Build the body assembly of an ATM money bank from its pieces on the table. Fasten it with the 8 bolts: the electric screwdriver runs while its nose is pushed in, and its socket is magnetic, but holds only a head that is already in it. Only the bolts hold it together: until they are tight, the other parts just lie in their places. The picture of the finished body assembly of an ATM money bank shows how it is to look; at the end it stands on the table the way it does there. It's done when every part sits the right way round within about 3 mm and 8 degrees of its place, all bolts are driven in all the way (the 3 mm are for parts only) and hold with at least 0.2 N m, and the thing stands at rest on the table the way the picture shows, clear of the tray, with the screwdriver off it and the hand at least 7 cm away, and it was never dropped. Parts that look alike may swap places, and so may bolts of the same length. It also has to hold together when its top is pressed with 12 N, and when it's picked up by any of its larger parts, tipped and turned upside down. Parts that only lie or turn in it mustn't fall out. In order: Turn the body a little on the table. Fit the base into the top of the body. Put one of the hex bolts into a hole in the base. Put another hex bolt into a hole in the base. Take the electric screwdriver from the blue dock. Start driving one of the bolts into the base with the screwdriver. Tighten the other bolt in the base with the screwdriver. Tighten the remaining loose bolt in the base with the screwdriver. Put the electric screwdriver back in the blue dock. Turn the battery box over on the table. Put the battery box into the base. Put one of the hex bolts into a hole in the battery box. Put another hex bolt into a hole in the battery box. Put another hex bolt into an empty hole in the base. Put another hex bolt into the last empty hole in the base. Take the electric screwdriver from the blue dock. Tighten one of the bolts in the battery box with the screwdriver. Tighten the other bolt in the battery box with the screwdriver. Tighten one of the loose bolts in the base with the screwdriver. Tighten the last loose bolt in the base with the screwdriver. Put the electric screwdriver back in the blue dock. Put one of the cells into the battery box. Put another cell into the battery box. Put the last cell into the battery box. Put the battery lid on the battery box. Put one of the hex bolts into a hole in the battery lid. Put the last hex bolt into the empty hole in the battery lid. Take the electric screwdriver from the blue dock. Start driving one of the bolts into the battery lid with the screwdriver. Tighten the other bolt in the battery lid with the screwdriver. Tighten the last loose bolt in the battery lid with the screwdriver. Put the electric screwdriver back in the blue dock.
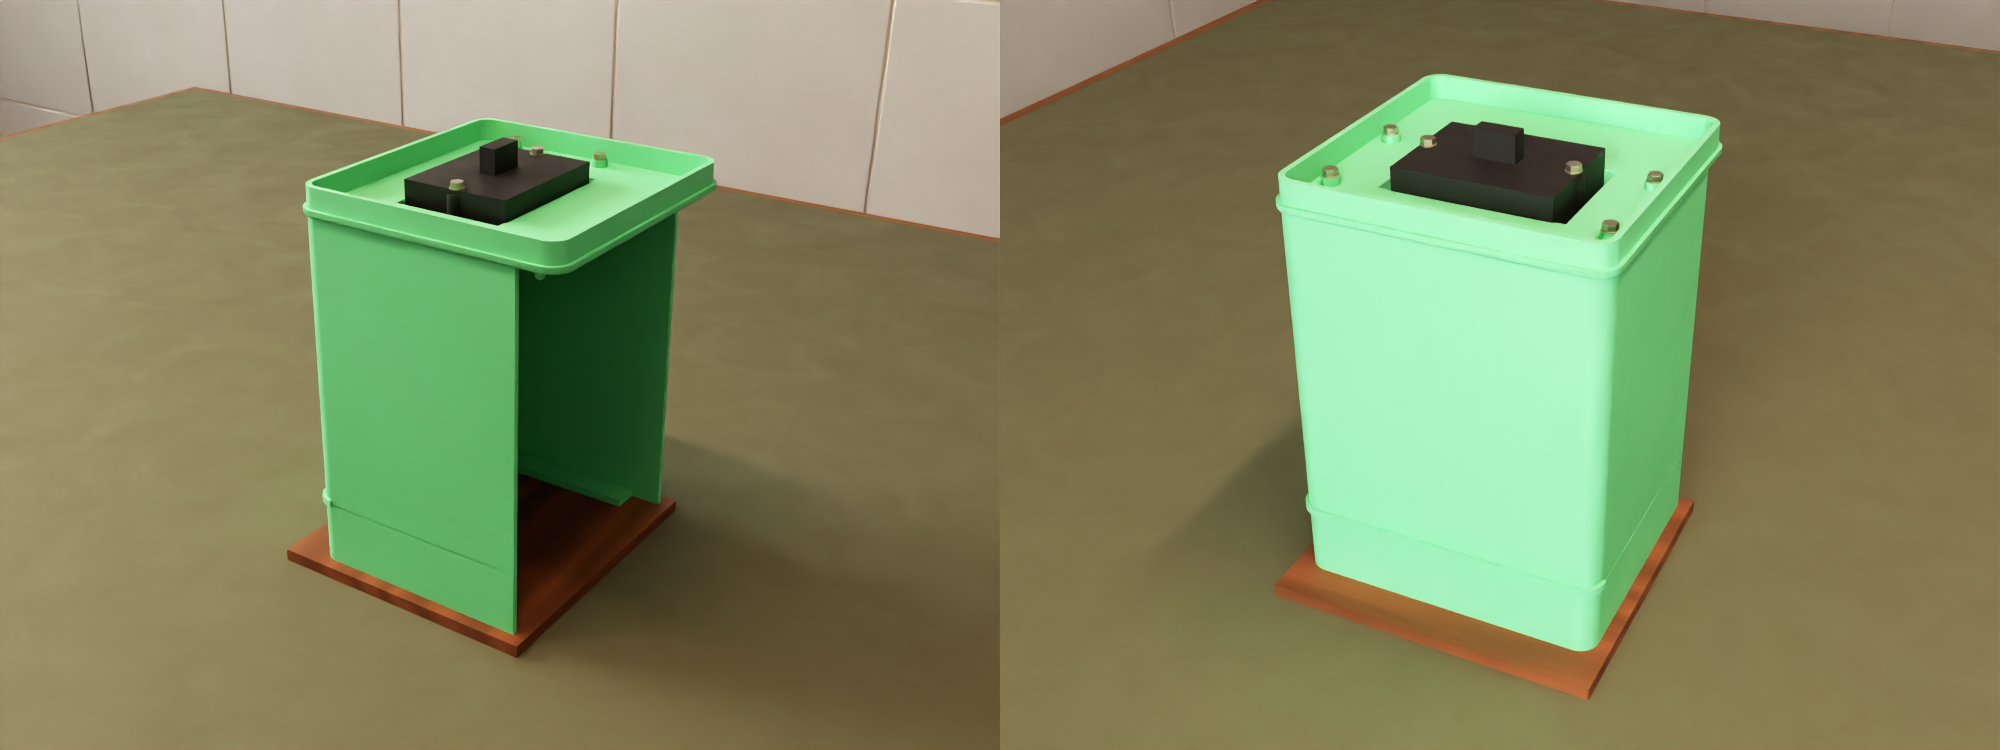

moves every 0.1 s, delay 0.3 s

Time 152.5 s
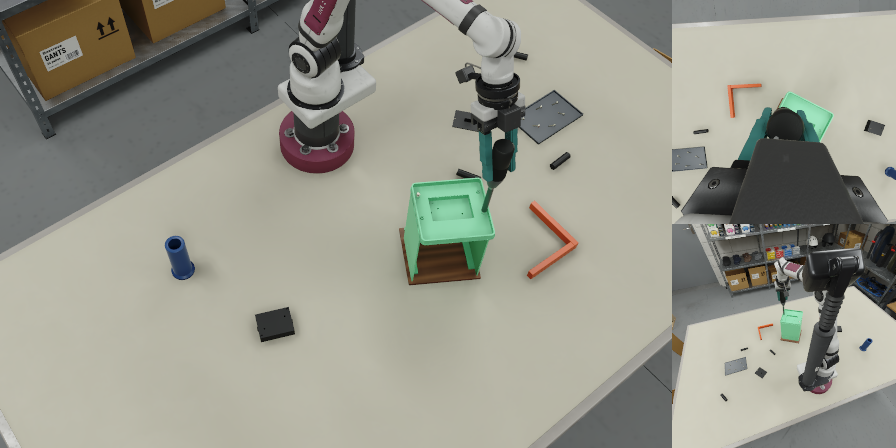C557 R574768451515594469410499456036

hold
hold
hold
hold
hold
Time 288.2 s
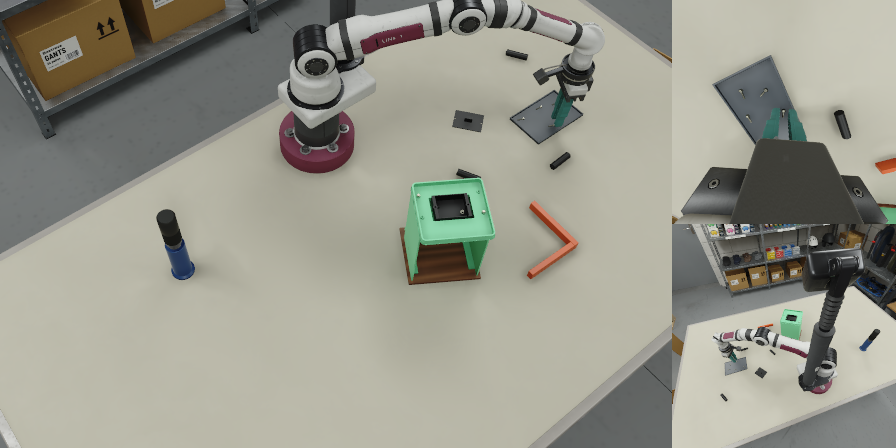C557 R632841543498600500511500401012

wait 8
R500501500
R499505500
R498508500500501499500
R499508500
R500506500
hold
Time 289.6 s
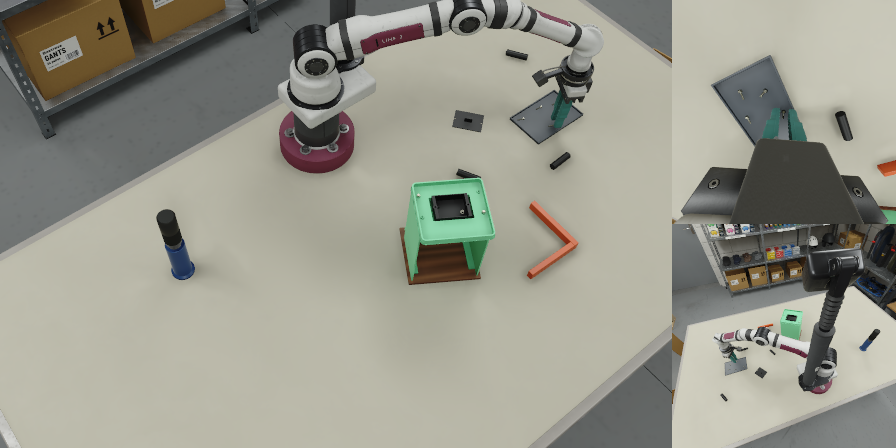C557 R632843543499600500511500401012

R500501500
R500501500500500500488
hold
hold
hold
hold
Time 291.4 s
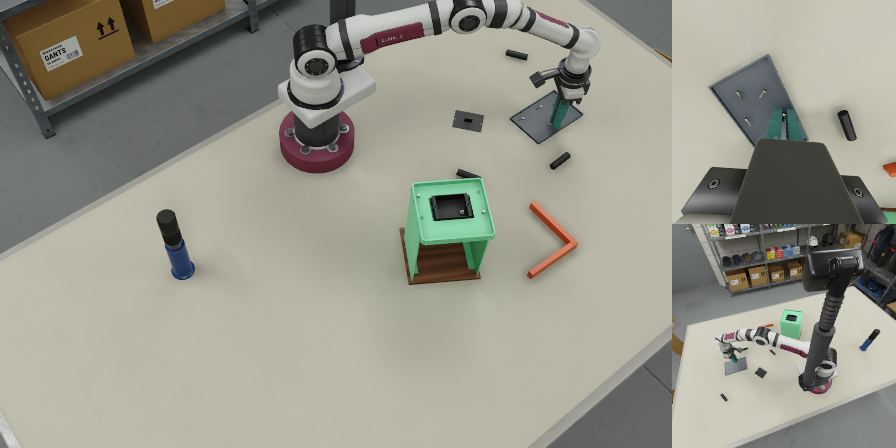C557 R632842543500600500506500400006

R499500503500531499500
R499500503500532500500
R499500503500532500500
R499500503500532500500
R499499503500532500500
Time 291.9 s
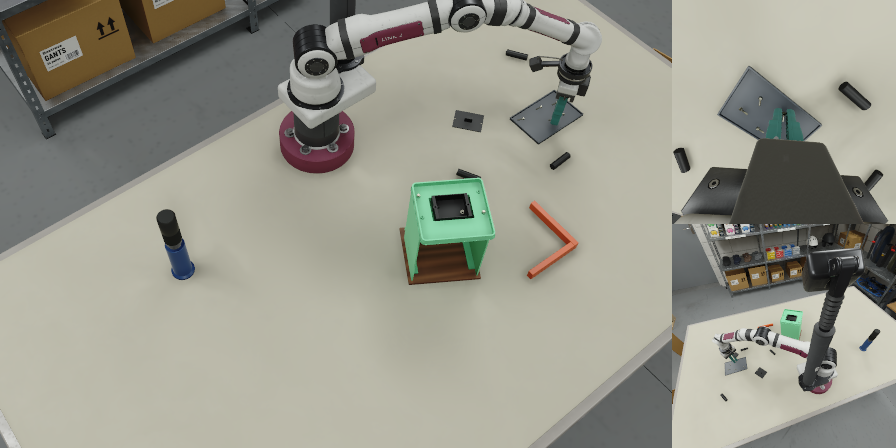C557 R631841544500600500460500408006

R499500503500532500500
R500500503500532500500
R500500503500532500500
R500500503500532500500
R500500503500530499500
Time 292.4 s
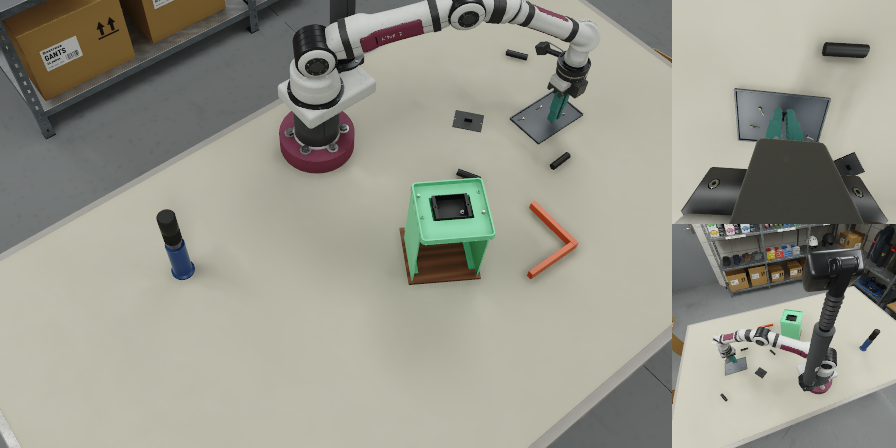C557 R631841546500600500413500451006

R500502502500524499500
R500505501500517500500
R500507501500510500500
R500507500500504500515
R499505500500501500506
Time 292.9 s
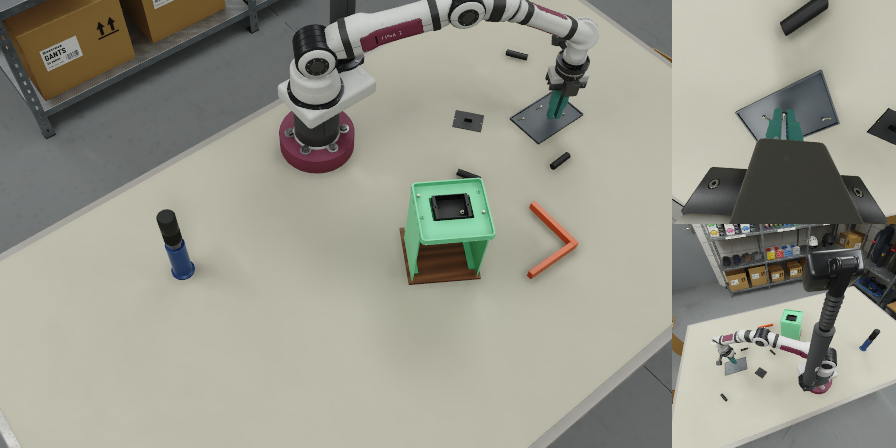C557 R630842547501600500400501500006

hold
R500500500
hold
hold
hold
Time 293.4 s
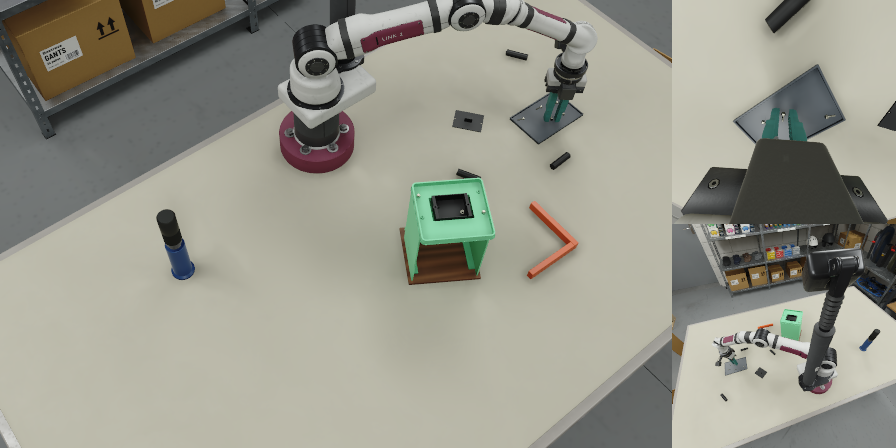C557 R630844547500600500400500506012

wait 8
R500496500
R500490500501500500500
R499485500506500503500
R498481501515500506500
R498485502524500507500
R499494503529500504500
R499502503531500501500
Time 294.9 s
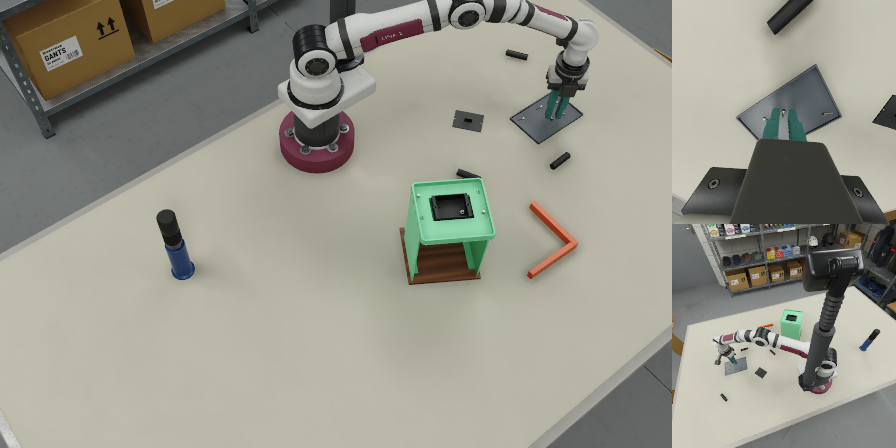C557 R630841547499600503400499506012

R500504501532500500500
R501506500531501498500
R501506500529502495500
R502505500522504494500
R502504500515504495500
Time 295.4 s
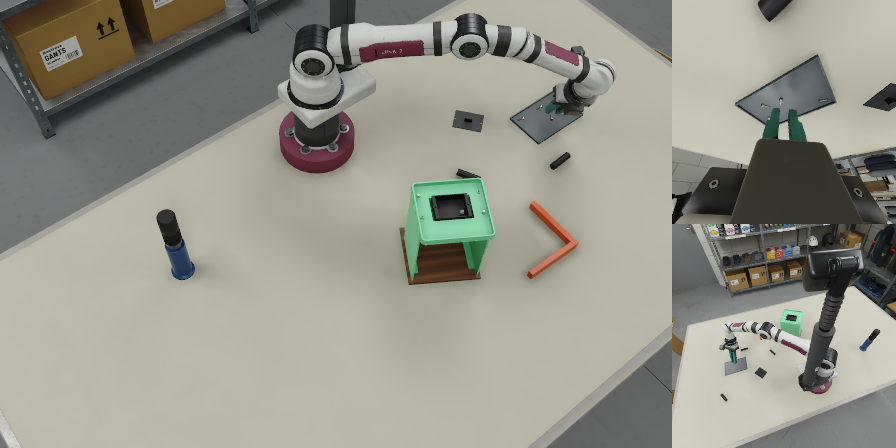C557 R630838548494583555400491502012

R501502500508503496500
hold
hold
hold
hold
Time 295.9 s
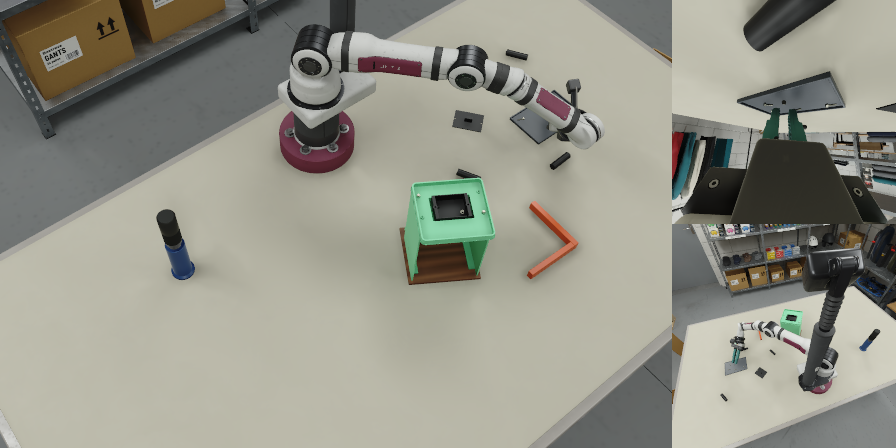C557 R630840548504564577400499505012

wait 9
R500501500
R500504500
R501507502
R501508502501500500500
R501507501
R500505500
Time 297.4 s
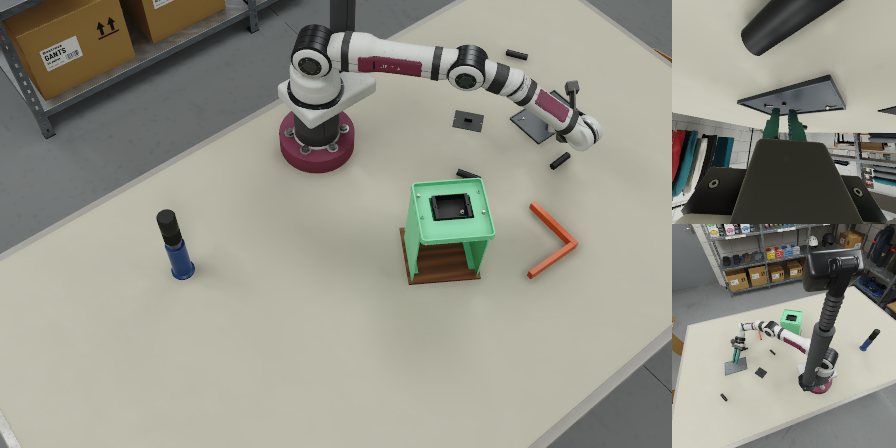C557 R630842549504564577400499505012

hold
hold
R500500500500500500488
hold
hold
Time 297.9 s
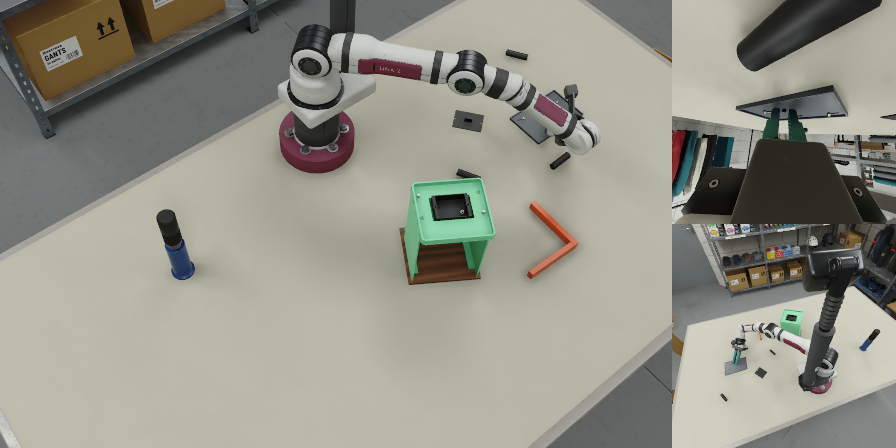C557 R630844549504563577400499506012

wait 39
R500499500
R500494500
R499487498499500501500
R492478490497501503500
R483472480495502507500
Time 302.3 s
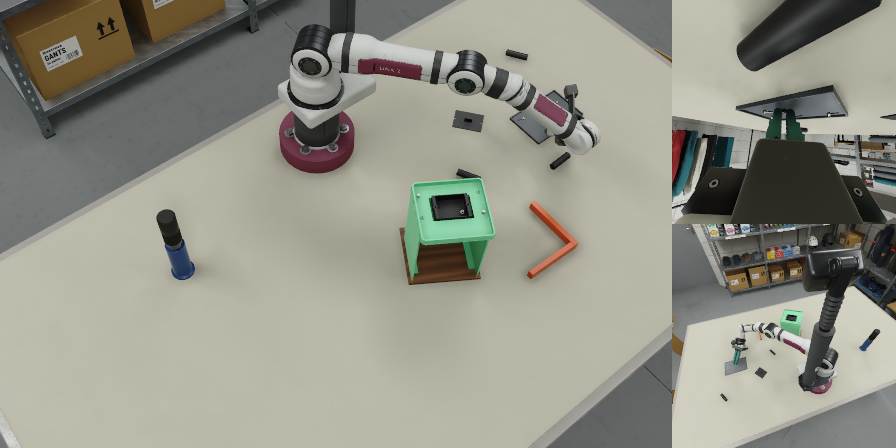C557 R630844549504563577400499505006

R476471471492503510500
R471473465490504513500
R469473463490505514500
R468473463489505514500
R467472464488506515500
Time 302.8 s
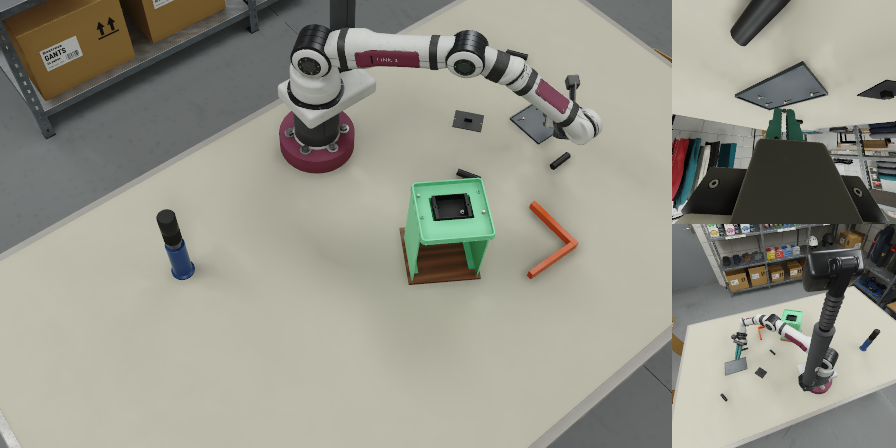C557 R623831539501570571401490511006

R466472463488507515500
R467472462488508514500
R468472461488509514500
R469473461487510514500
R469474461486511514500
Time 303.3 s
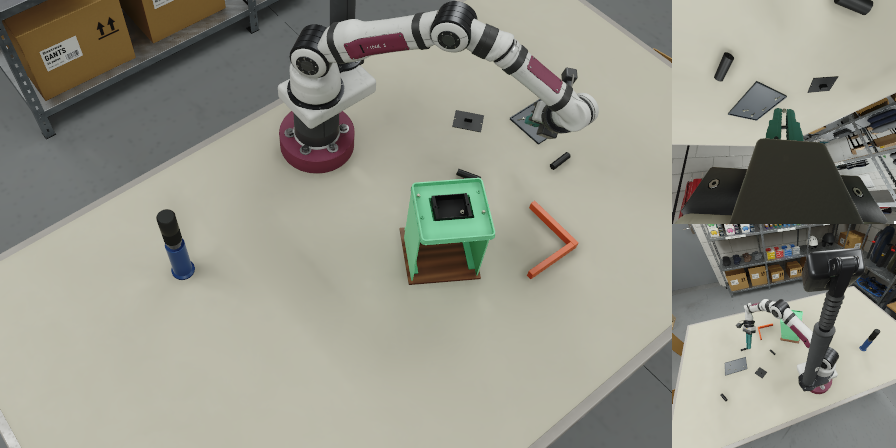C557 R606816520491582557408471528006

R468474461486512514500
R468473461486513514500
R468474461485514514500
R468476460484515514500
R467480458483517514500
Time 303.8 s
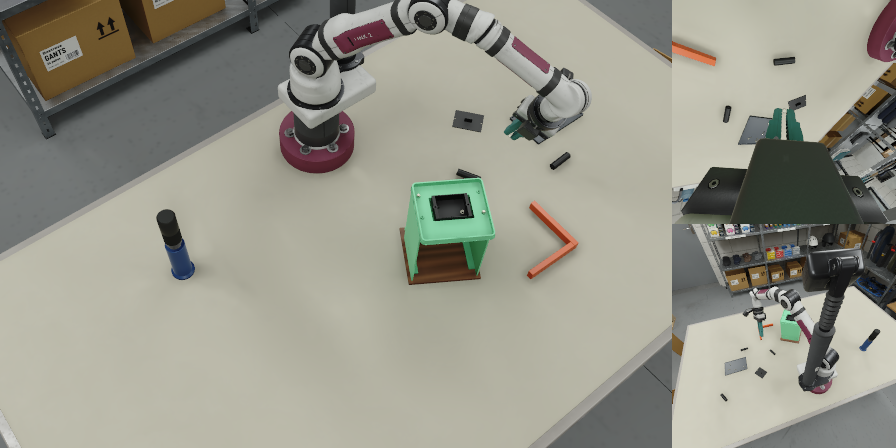C557 R590802500482590540425461553006

R466483457481518514500
R465488458480519515500
R465494459479519515500
R465503460478519515500
R466510461477518514500
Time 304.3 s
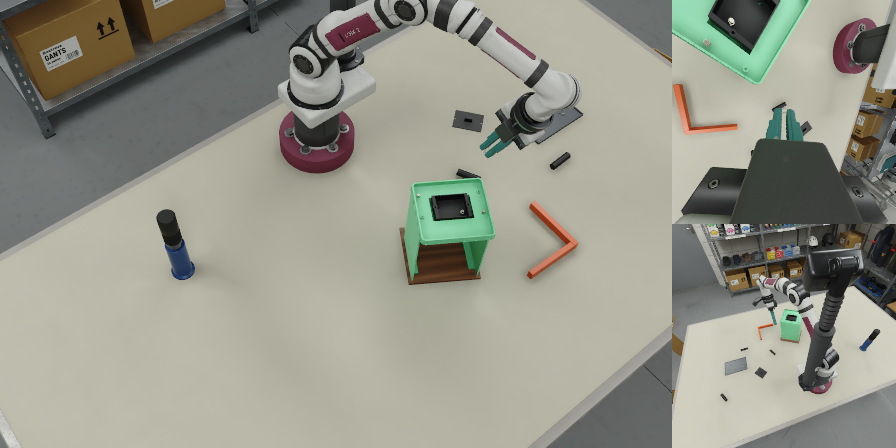C557 R573791479469593521455467583006

R471514466480515511500
R478516474485511507500
R488515485491505504500
R495512494
R499507498
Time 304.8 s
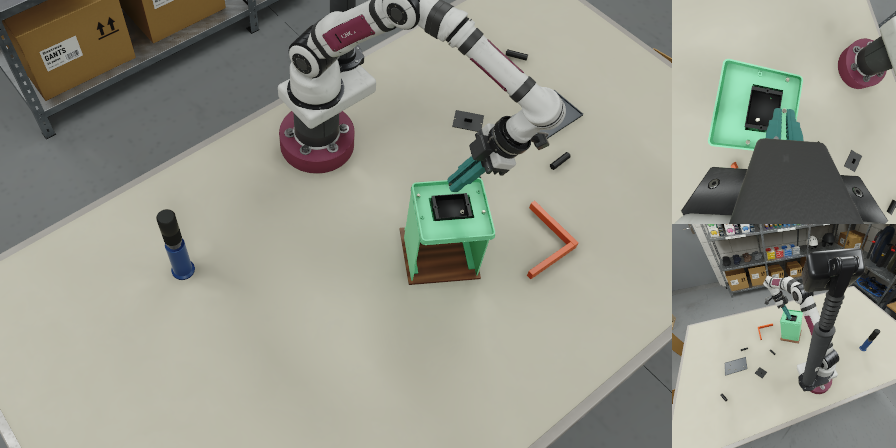C557 R556795461452588501489493599006

hold
R500501500
hold
R500500500500501500500
hold
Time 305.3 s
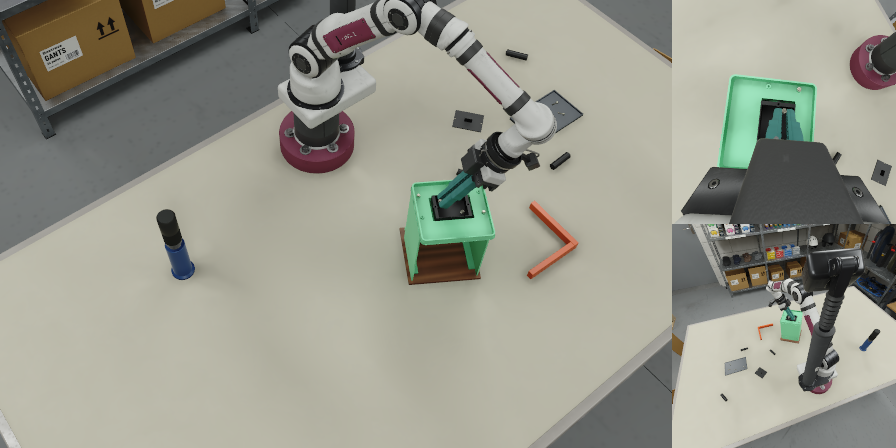C557 R554799458450587498491498600006

hold
hold
hold
hold
hold
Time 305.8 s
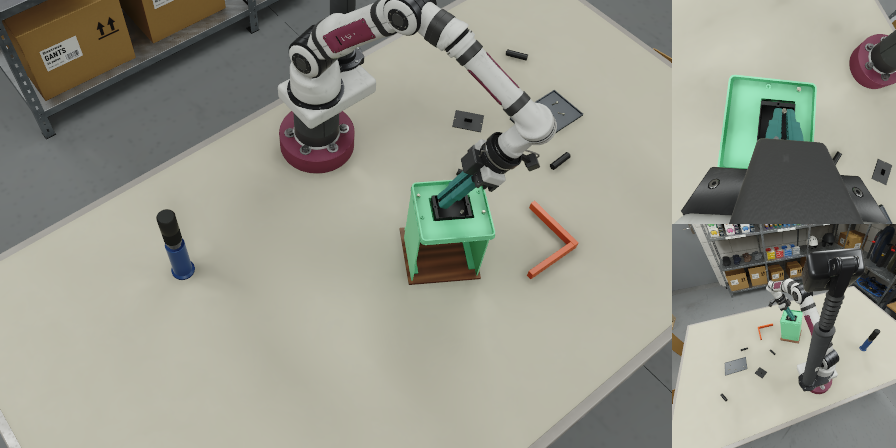C557 R554799458450587498492498600006

hold
hold
hold
hold
R500501500
R500503499
R500504498
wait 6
R500503500
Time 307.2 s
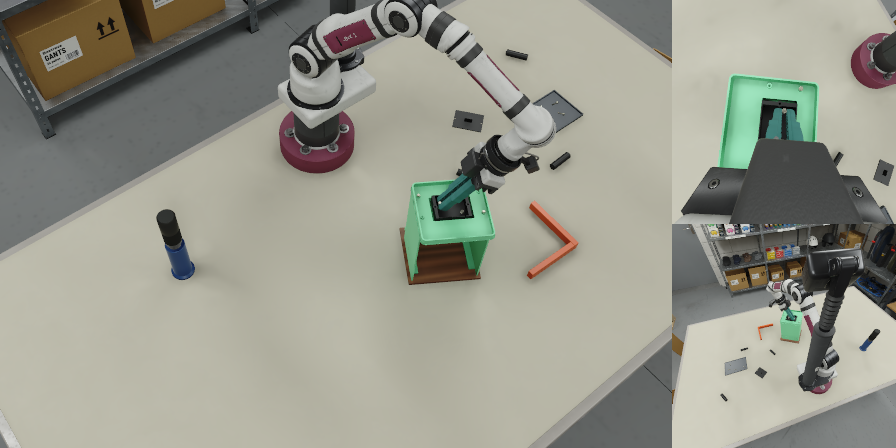C557 R554800458450587498492498600006

R500505500
hold
hold
hold
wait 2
R500500500500500500514
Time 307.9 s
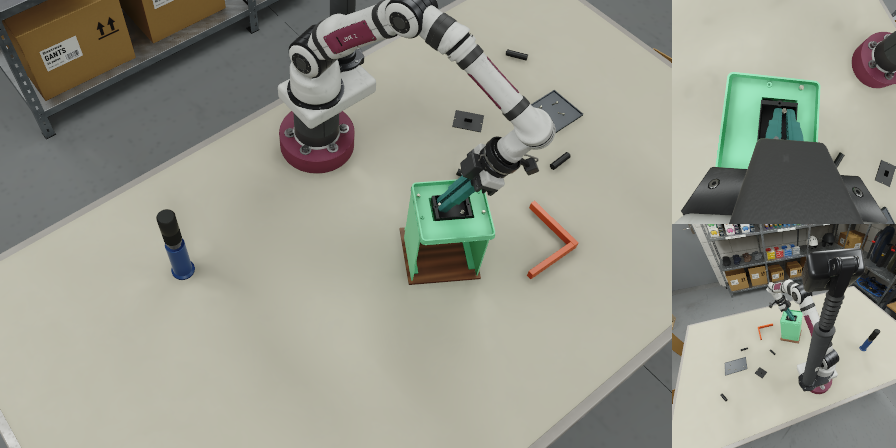C557 R554801458450587498492498600006

R500500500500500500504
hold
R500500499
hold
hold
hold
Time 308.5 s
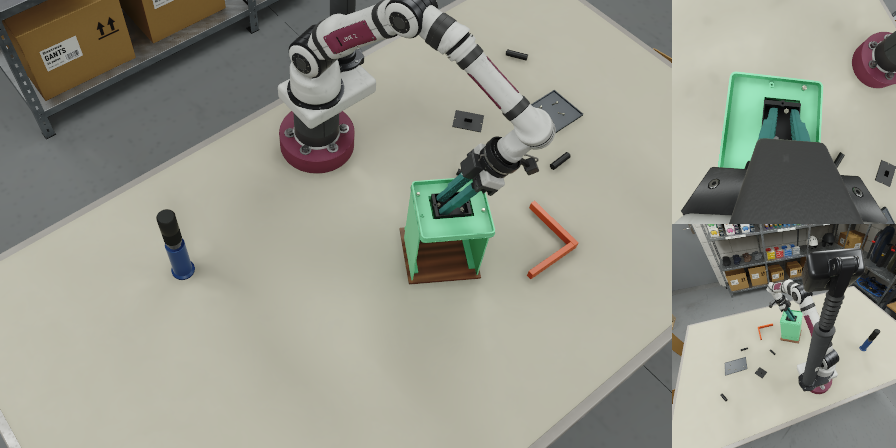C557 R554801458450587498492498600010

R502496499
R505490499
R506486500
R506485500
R504489500
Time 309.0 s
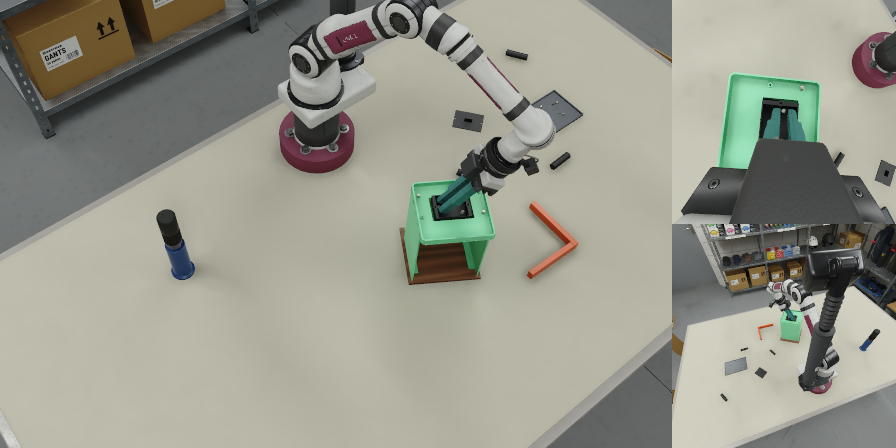C557 R554800457450587498492498600010

hold
hold
hold
hold
hold
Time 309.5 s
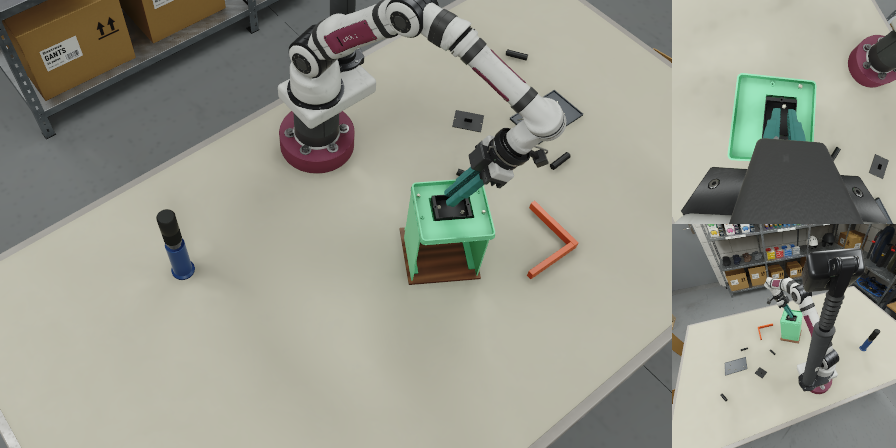C557 R556795457450587498492498600010

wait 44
R501500501500499500503
R504497505499499499500
R509494512499498498500
R518491523499495496500
R526489534500493494500
R532490541500493493500
R534495545500493492500
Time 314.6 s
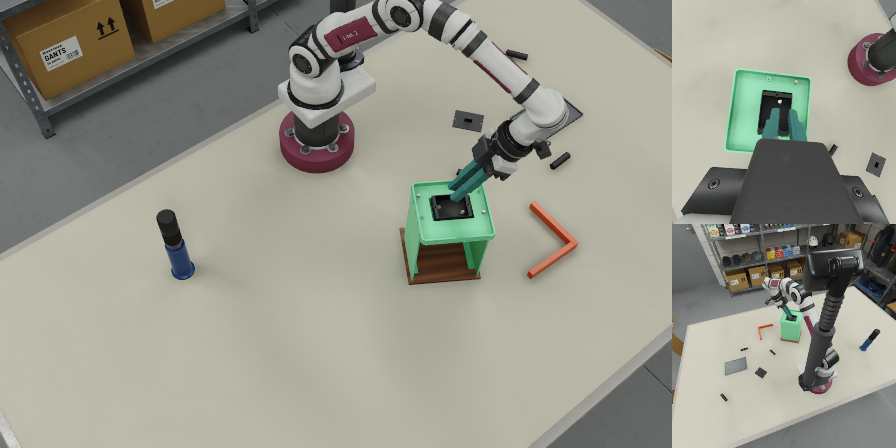C557 R560793462453588495488500599013

R533501546501492492500
R532506545501492492500
R531512545501493493500
R530517546502493493500
R529523545502494493500
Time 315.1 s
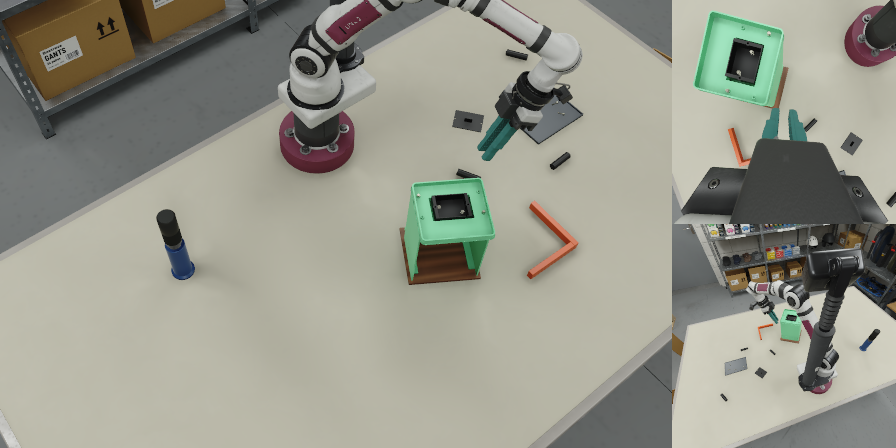C557 R576791482465593489475503597013

R529527544502494493500
R529528543503495493500
R529529542503496493500
R529529541503496493500
R528528542504496493500
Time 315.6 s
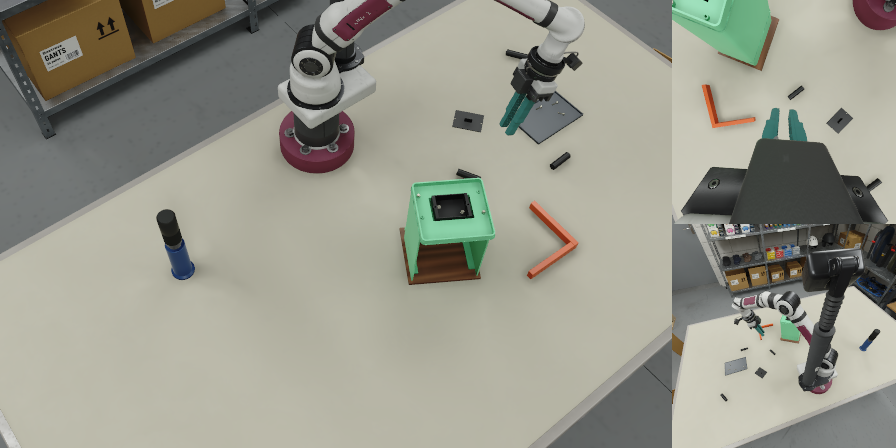C557 R591801505476596486464505593013

R528529543504496493500
R528530543504496493500
R528531543505497493500
R527531543505498493500
R527530543505498493500
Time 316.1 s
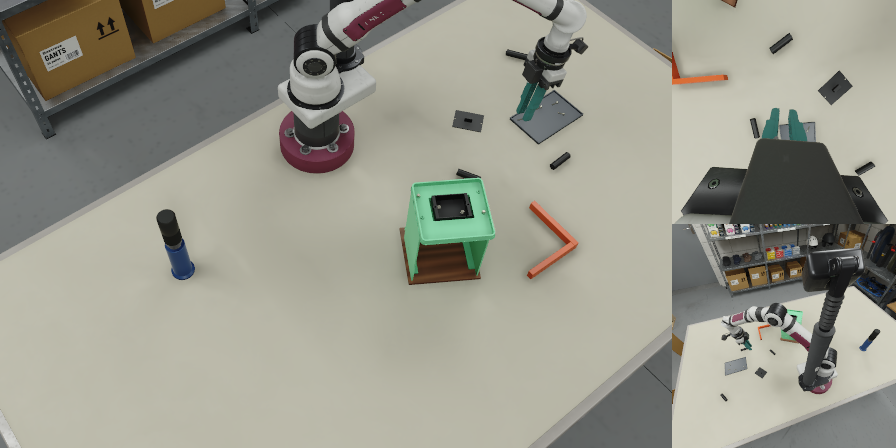C557 R606816527487599489458504591013

R527529543506498494500
R526529541506498494500
R524529536505498495500
R517525523503499496500
R508520509
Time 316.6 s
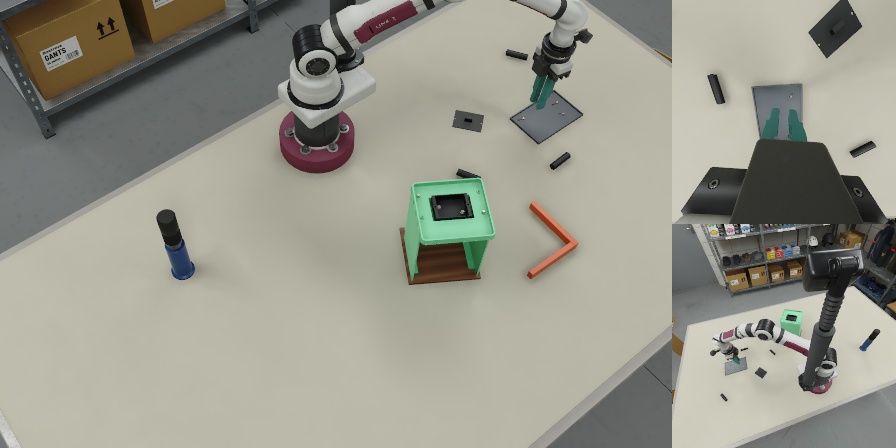C557 R621833552498600497454501589013

R503511502
R501504500501500499500
hold
R501500500
hold
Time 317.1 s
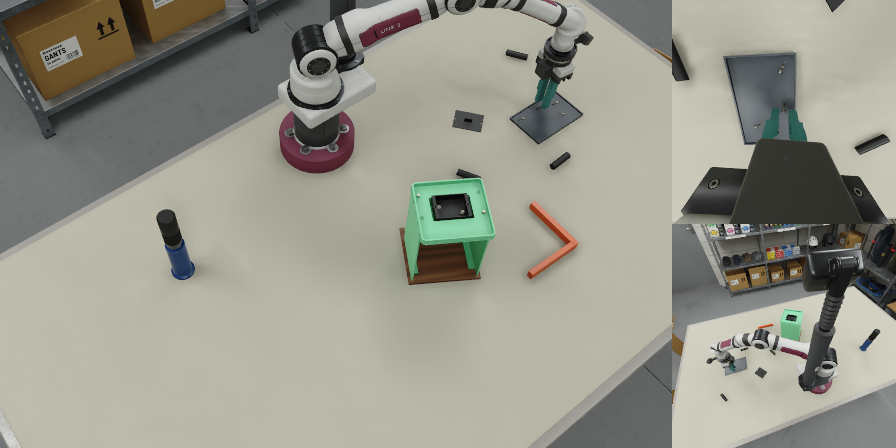C557 R625842558501600500453500589013

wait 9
R500500500500500500497
R500500500500500500507
R500502499
R499506498
R499509499
R499508500
R500506500
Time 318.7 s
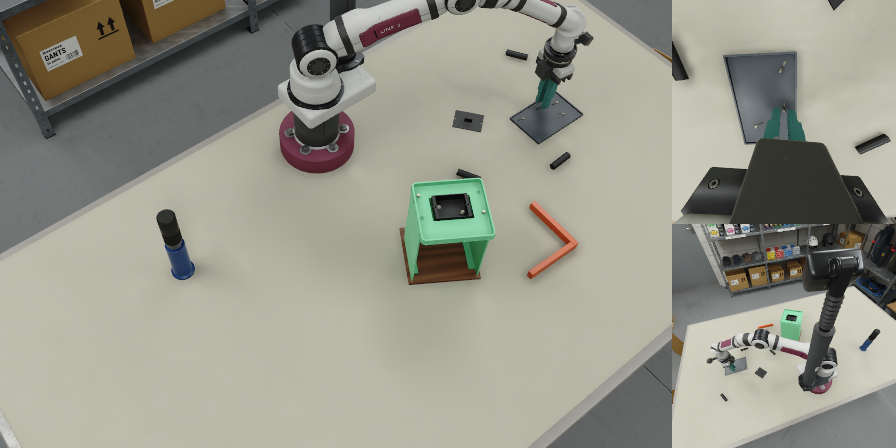C557 R626842557501600500453500588010

hold
hold
R500501500500500500490
hold
hold
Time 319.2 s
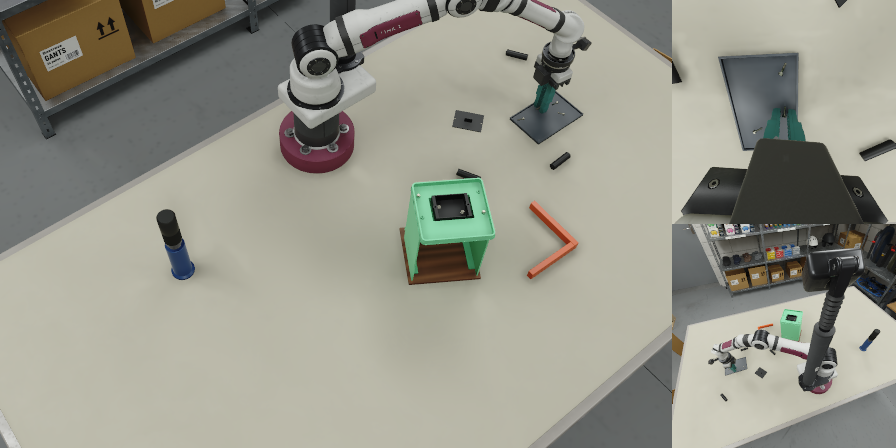C557 R625845557501600500453500588010

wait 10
R500498500500499500500
R500493499500497500500
R500491499500489500500
R500494500499480501500
R500498500499473501500
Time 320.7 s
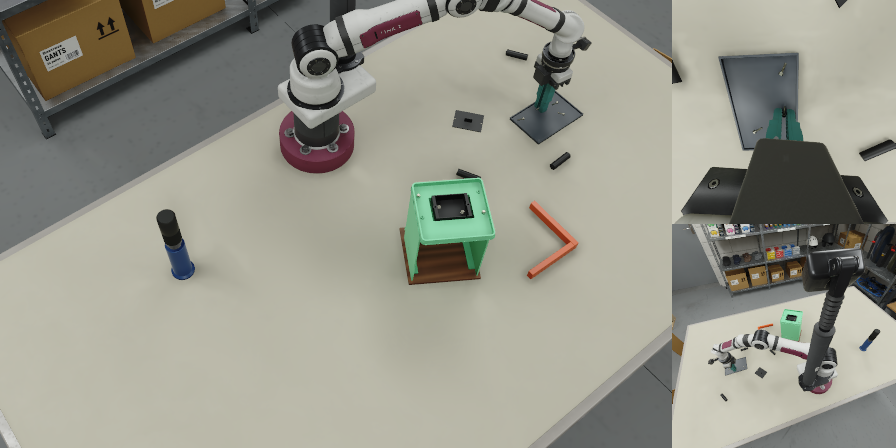C557 R625845557501600500452500588006

R500500500500469500500
R500500500501468500500
R500500501500468500500
R500500501500467500500
R500499500500467500500
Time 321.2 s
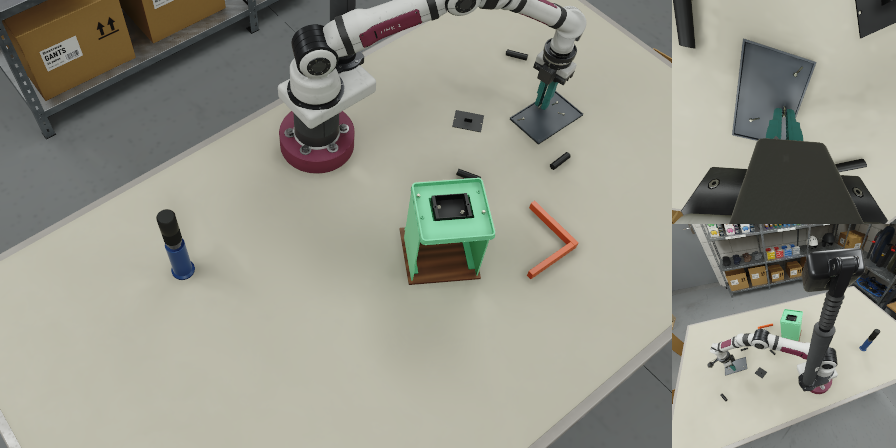C557 R625843557501600500420501560006

R500499500500468500500
R500500500500468500500
R500500500500467501500
R500500500500467501500
R500500500500468500500
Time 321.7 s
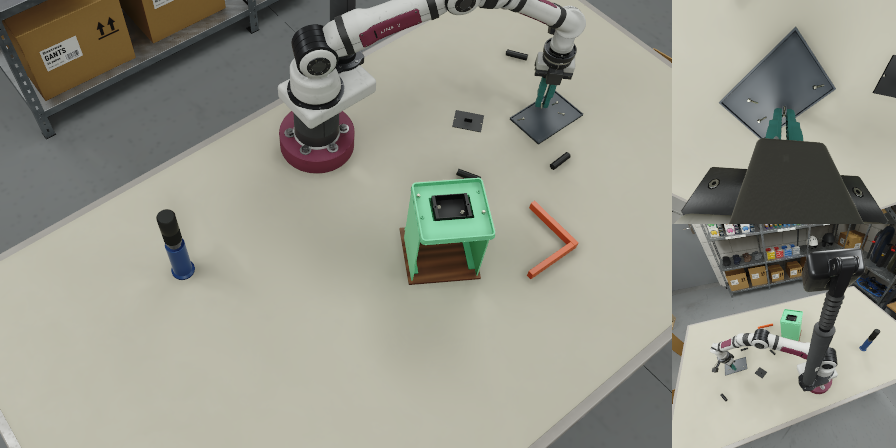C557 R625842557501600501400501505006

R500500500500469500500
R500502500500474500500
R500505500500482500500
R499507500500490500500
R500506500500496500514
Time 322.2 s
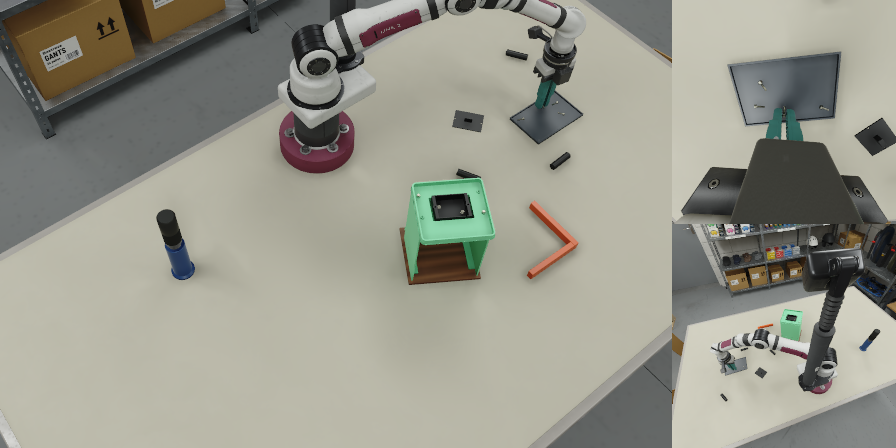C557 R626842557500600501414500449006

R500504500500499500506
R500502500
hold
hold
hold
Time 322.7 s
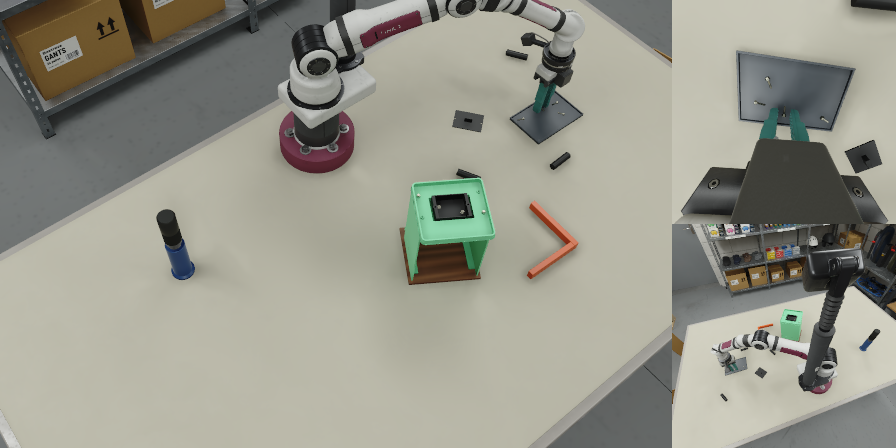C557 R625845557499600500421500438017

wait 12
R500499500
R500493500500499500500
R500487500499496500500
R500485500496487501500
R500486500493478501500
R499489499491472502500
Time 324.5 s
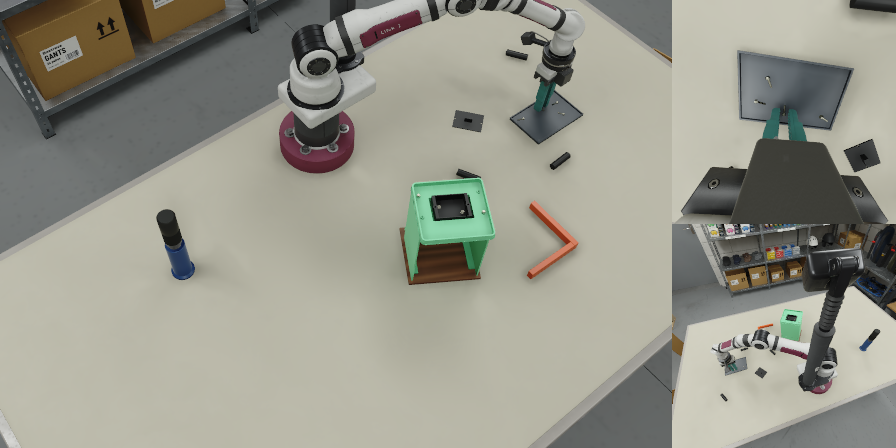C557 R625842557500600500423500437012

R499491498490470503500
R499491499490469503500
R499491499490469504500
R499491499489469505500
R499491498488469506500
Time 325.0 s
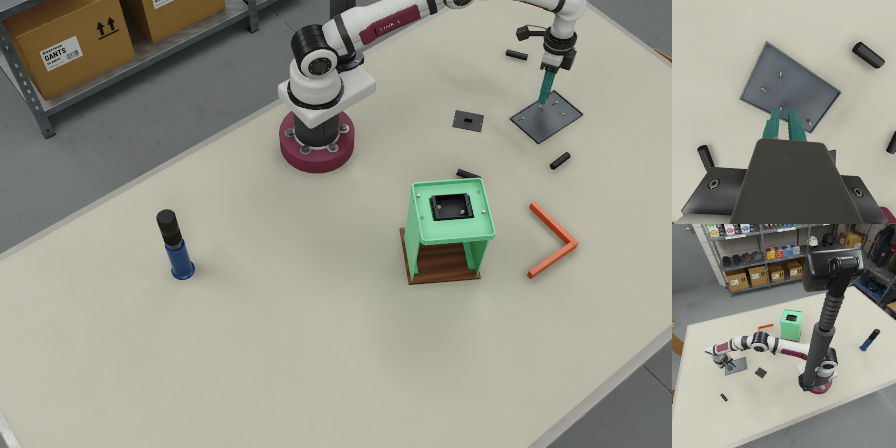C557 R625837556499599486456487411012

R499492498488470507500
R499494498488471508500
R499496499488471509500
R500497499487470509500
R500498499487470509500
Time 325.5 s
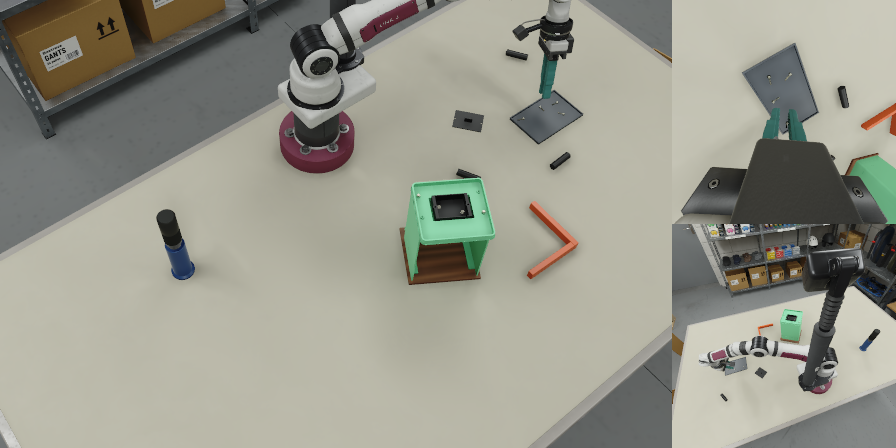C557 R625832556503594465518465408012

R500500499487471509500
R500501499487472509500
R501502499487472509500
R501503500487471509500
R501504500487471510500
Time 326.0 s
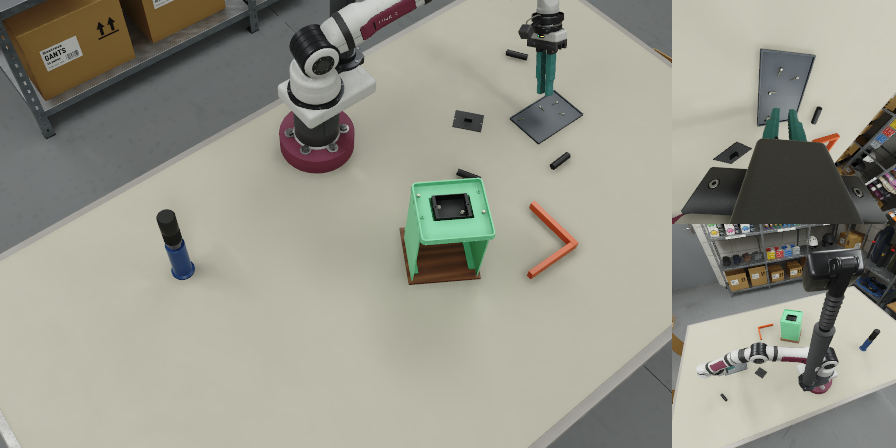C557 R625831555511585448567455441012

R501505501487472510500
R502507501486472510500
R502508501486472510500
R501508501486472510500
R501509502486473511500
